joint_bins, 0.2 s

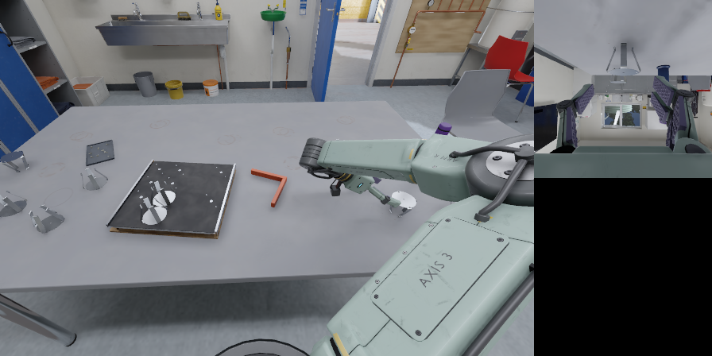R joints 65 116 -114 107 -118 100 -49, 684 -357 101, -1 -87 -49, 100 -1 0, 91. Torso joints 581. Base. Camera 240 -4 558, 74 -3 -67, -4 -100 0

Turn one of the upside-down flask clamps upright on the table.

123 121 116 124 118 128 133 202 128 128 128 128
